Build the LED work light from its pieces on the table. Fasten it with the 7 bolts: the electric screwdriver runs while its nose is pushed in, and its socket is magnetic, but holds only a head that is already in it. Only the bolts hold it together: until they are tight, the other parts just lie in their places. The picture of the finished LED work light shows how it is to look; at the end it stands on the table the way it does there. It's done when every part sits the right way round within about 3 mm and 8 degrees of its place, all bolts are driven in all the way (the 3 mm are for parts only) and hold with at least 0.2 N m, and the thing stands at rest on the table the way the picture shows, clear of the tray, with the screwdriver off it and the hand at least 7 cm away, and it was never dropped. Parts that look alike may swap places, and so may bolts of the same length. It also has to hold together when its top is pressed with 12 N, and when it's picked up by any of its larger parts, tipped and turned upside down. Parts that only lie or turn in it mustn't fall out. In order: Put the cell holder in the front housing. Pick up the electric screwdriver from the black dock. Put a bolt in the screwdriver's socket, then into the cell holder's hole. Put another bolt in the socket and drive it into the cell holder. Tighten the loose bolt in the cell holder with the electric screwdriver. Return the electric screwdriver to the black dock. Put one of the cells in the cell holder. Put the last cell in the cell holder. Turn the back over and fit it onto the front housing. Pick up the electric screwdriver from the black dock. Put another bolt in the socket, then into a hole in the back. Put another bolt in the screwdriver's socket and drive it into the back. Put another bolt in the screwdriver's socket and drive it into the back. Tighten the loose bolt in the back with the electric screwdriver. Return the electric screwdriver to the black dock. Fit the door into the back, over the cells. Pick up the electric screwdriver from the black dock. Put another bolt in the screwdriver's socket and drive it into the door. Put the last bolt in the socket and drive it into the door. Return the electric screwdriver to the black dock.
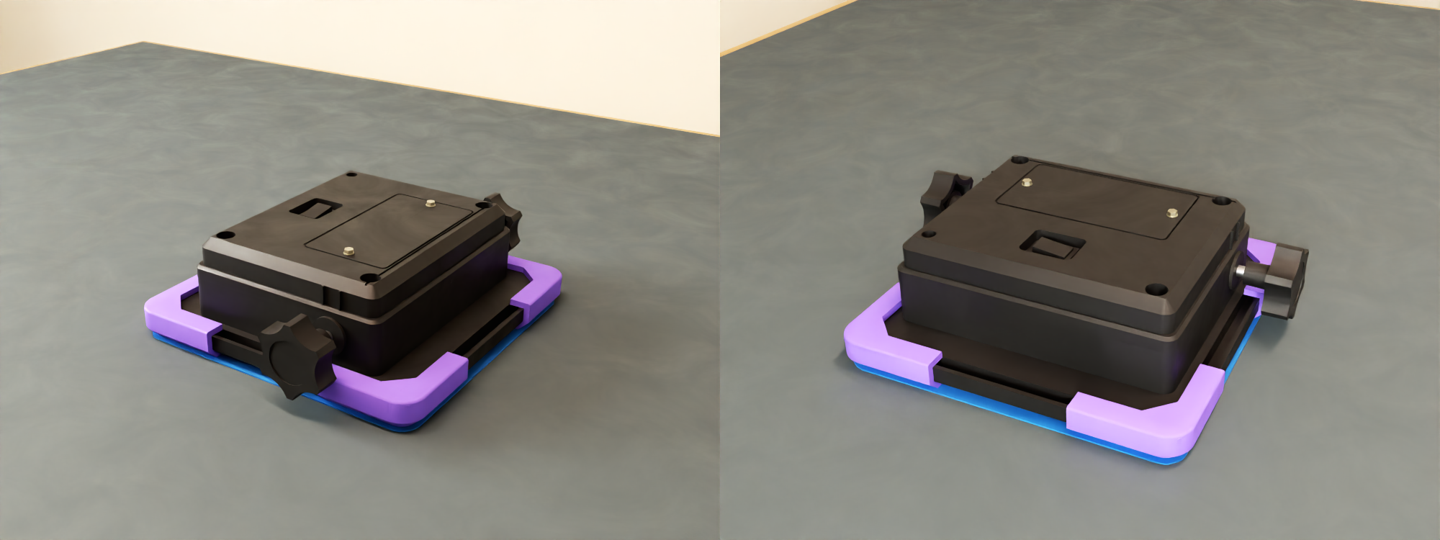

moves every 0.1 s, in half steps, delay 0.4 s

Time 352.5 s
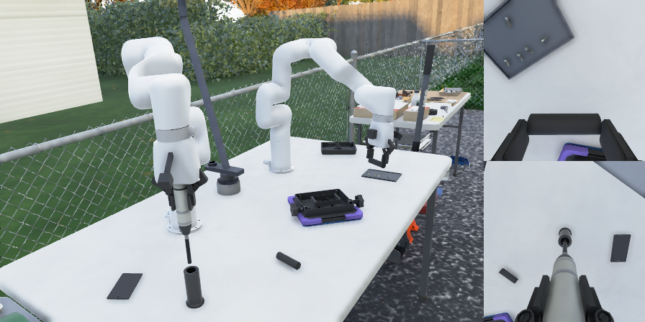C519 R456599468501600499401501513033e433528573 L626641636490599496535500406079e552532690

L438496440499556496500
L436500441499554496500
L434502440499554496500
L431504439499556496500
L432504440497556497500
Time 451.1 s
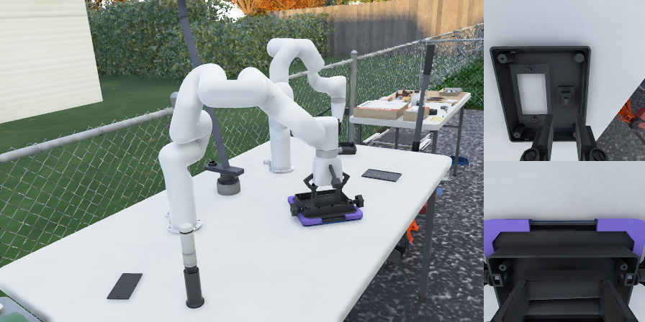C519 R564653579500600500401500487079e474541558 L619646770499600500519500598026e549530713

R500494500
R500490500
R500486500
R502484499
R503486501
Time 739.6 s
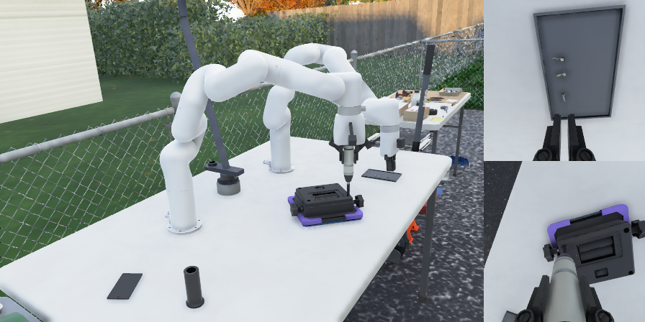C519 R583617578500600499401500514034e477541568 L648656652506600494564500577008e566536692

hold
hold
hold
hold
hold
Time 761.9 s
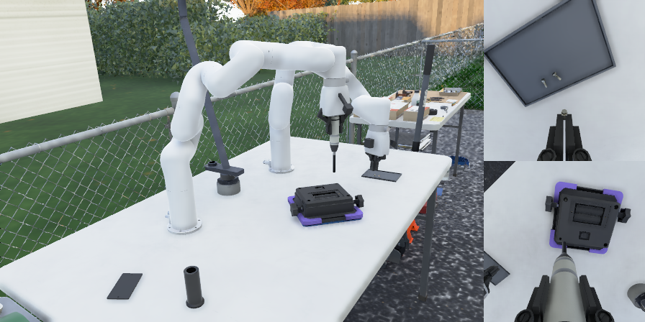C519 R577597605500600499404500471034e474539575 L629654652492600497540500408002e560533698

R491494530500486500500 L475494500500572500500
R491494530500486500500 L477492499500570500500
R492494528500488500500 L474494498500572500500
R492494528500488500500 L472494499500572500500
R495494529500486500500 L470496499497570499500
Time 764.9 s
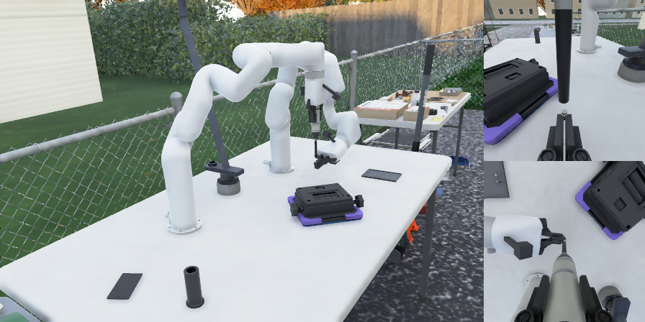C519 R567595646500600499439499420034e480544586 L569646647429527435432500574002e565535698

hold
hold
hold
hold
hold
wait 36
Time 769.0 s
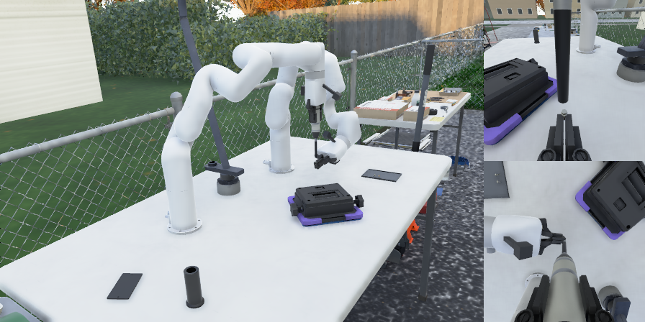C519 R567595646500600499439499420034e480544586 L569646647429527435433500574002e565535698

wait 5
R500500500
R499504498
R497508499
R497512499
R496514501
R498514501
R500508500 L500498500
R502506499
R500504500
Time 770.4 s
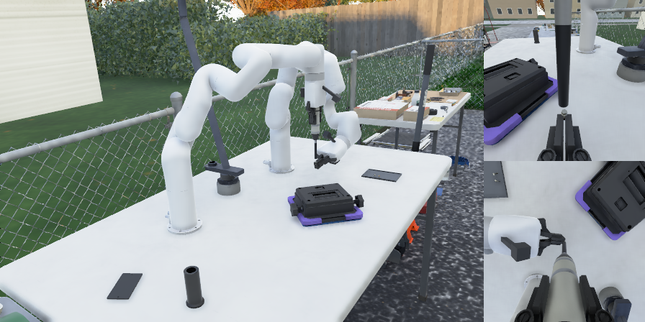C519 R566598646500600499439499420034e479543586 L569646647429527435433500574002e565535698

R500504500
hold
R500502500
hold
hold
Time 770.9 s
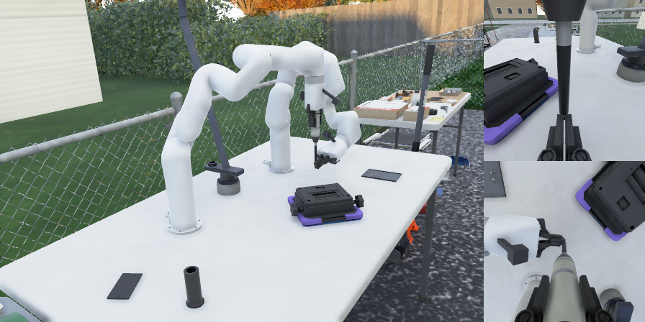C519 R566600646500600499439499421034e479543585 L569646647429527435433500574002e565534698

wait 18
R500500500500508500500
R500500500500530500500
R500500500500550500500
R500500500500562500500e502500499
R500500500500566500500
R502500499500568500500
R502498499500568500500
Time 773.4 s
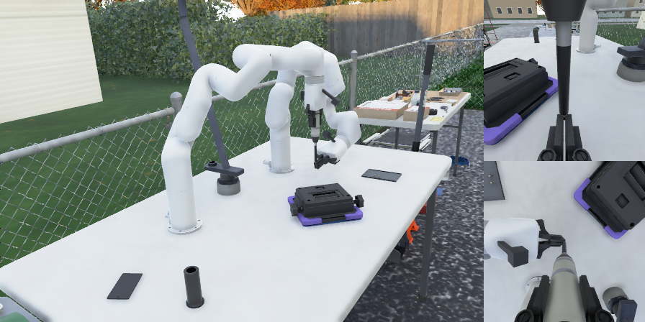C519 R566600645500600499433499426034e479543585 L569646647429527435433500574002e564534698

R500498500500570500500
R500498500500572500500
R500498500500574500500
R501498502500556500500
R501500502500514500500
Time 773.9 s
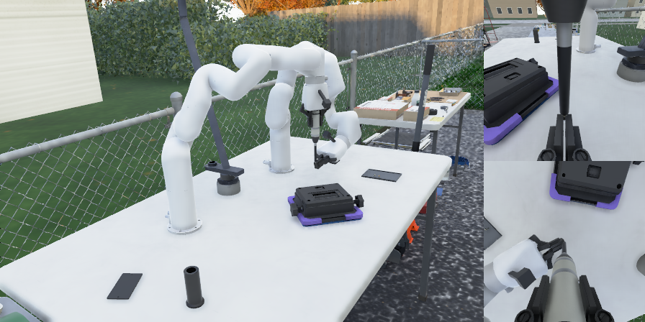C519 R567600646499600499403499476034e479543586 L569646647429527435433500574002e564534698

R500500500500482500500
R500498500500480500500
R500498500500490500500
R500496500
hold
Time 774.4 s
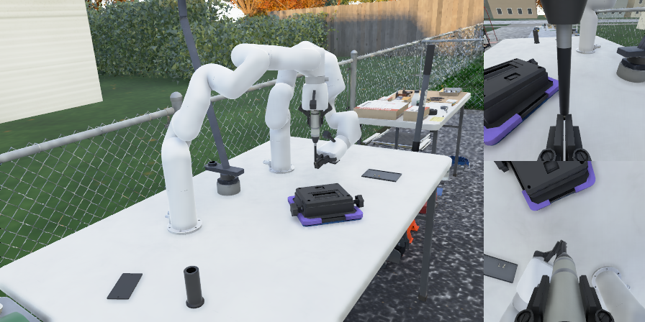C519 R567600646499600499403499524034e478543588 L569645647429527435433500574002e565535698

hold
hold
hold
hold
hold
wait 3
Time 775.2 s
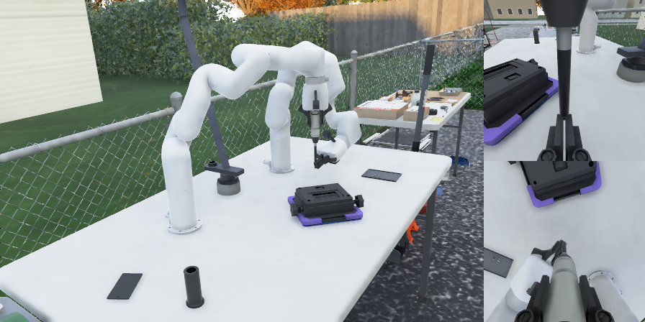C519 R567600646499600499401499514034e478543587 L569645647429527435433500574002e565534698

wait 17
R500496500
hold
hold
L500502500500500500514
hold
hold
hold
R500498500 L500500500500500500495
R500496500
R499490498
R496482495
R492478484
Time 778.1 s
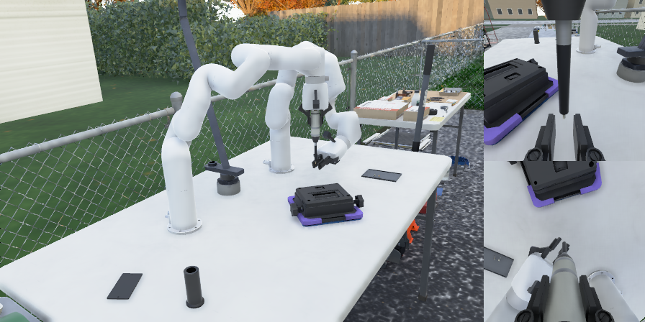C519 R567600646499600499401499514034e478543587 L569646647429527435433500574020e565535698

R484478463
R473486444
R460498425
R452508413
R449518403
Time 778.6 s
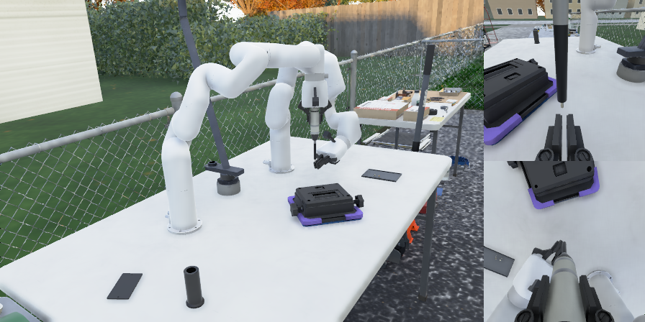C519 R565596642499600499401500514034e475541586 L569646647429527435433500574005e565535698

R448524401
R449526403500500500500
R453526408
R461522422
R468518441
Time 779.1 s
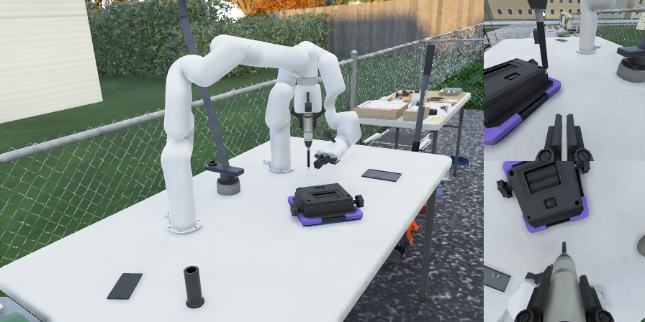C519 R555599622500600500401500514034e460532580 L569646647429527435433500574005e565535698

R479512463
R489504480
hold
R501498496
hold
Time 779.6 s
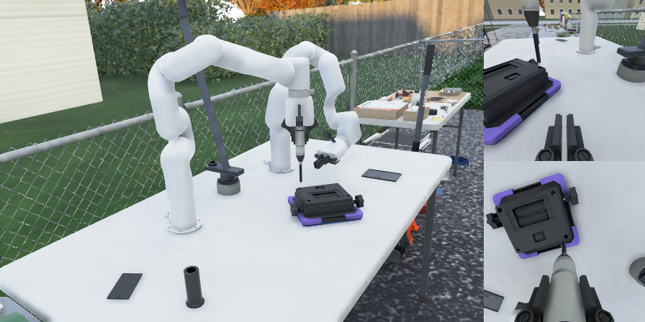C519 R545605603500600500401500514034e442529578 L569646647429527435433500574005e565535698

hold
hold
hold
hold
hold
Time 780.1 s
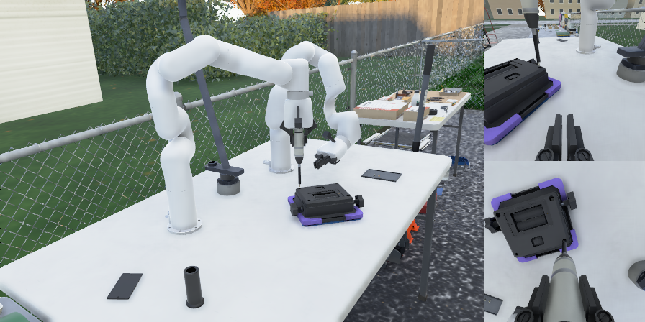C519 R544606601500600500401500514034e440529578 L569646647429527435433500574005e565535698

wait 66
R500502500
R497508499
R497514499
R498514501
R500510500
R500510500
R500508500
R500508500
R501504502
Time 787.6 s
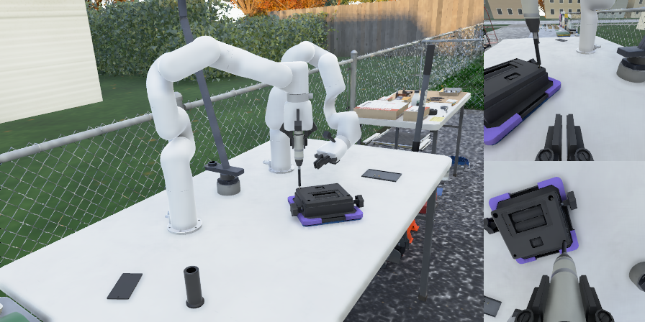C519 R544608601500600500401500514034e441529578 L569646647429527435433500574005e565535698

hold
hold
hold
hold
hold
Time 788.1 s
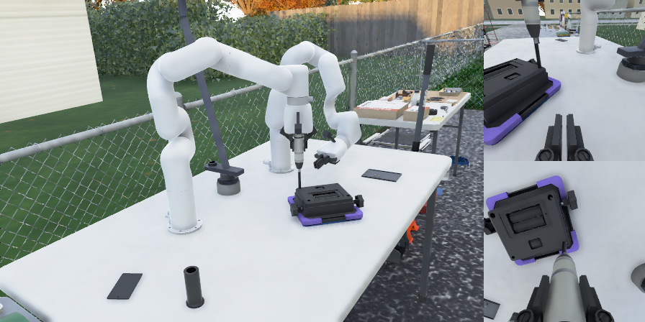C519 R544611601500600500401500514034e441529578 L569646647429527435433500574005e565535698

hold
hold
hold
hold
hold
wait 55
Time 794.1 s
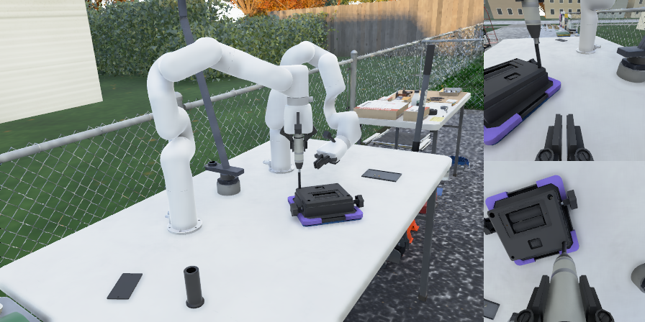C519 R544611601500600500401500514034e441529578 L569646647429527435433500574005e565535698

hold
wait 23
R502500499 L506500500503496497500
R502502499 L516500503506492494500
R500508500 L535500505513484487500
R500510500 L551500508522476482500
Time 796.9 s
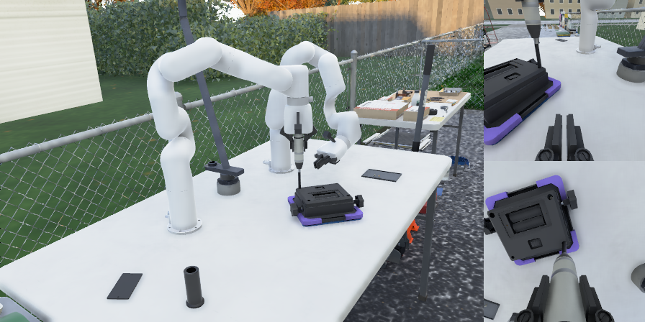C519 R544611601500600500401500514034e441529578 L569646647429527435433500574005e565535698

R500512500 L566500510532466477500
R500510500 L575504511539458472504
R500510500 L573508511544456473500
R500512500 L567510511548454473500
L559510512551454477500
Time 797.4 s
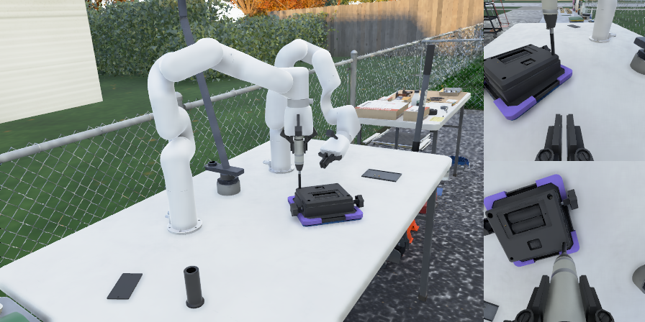C519 R544613601499600500401499514034e442529578 L577646649441541431424499564005e558532700

L552510512553454482500
R499502498 L548510511553454487500
R497506499 L544510511554454491500
R497508499 L541508510555454494500
R497512499 L540506508554452497500
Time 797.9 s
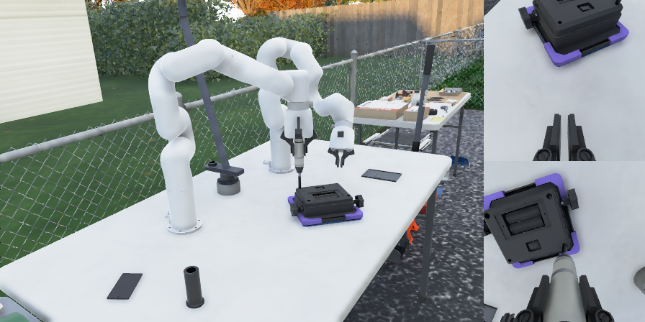C519 R544615601499600500401499514034e443529578 L595648652480577440404498529008e534528706

R497512499 L536508507551452502500
R497514497 L532510506547450508500
L533508504539446510500
R497512499 L531506504531442511500
L530506507520436508500
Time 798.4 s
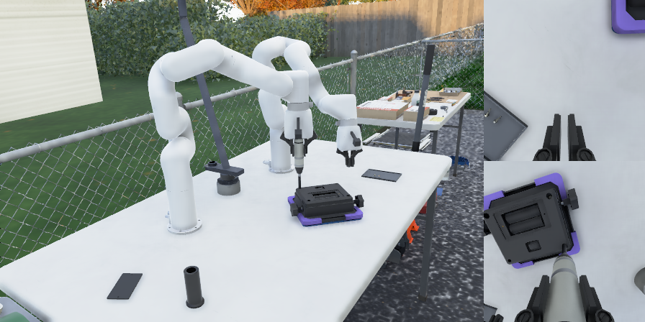C519 R544616601500600500401500514034e442529578 L606650655501598479401498486008e529529703

R497510499500500500500 L529504505513434506500
R497510499 L525506506506432504500
L527504504503430501500
L525506504500430500500
L527508504500430500500
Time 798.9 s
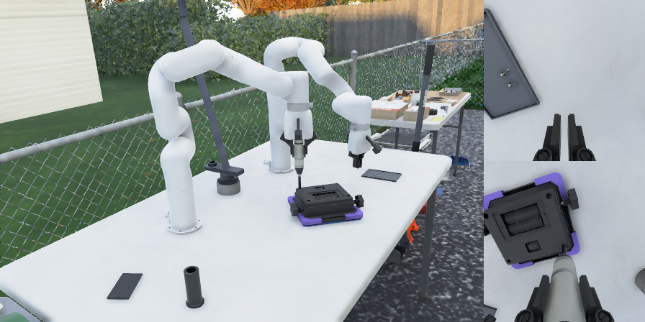C519 R544616601500600500401500514034e442529578 L614652657496600505421500439008e543529698

L524508503500430500500
L524508503500430500500
R497512499 L523506501500430500500
L523506505500430500500
L522506503500430500500
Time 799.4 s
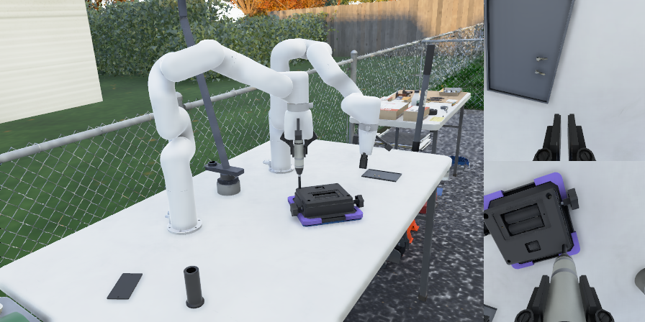C519 R544616601500600500401500514034e442529578 L621654658491600503472500404008e551530699

L526504502499430498500
R497512499 L523506505500430500500
L523504505500434500500
L520504504500442500500
L515504501500454500500
